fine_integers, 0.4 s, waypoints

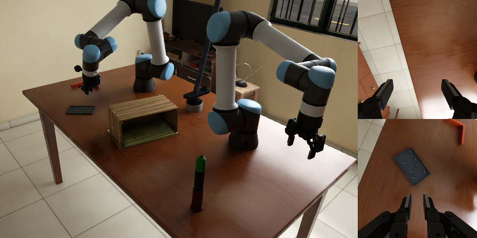R 539 -257 939, -13 -48 -87, -94 -23 26, 22. L 275 794 1021, -1 -1 -100, -21 -98 1, 84. Camera 1223 1163 1638, -60 -63 -49, -74 67 4
53879,-25730,93856,21330,-15698,2561,2212,27485,79364,102128,31176,-3289,-81,8362

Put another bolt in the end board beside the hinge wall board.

53423,-30716,86856,16895,-17780,5471,2434,27464,79280,102139,31280,-3283,-350,8361
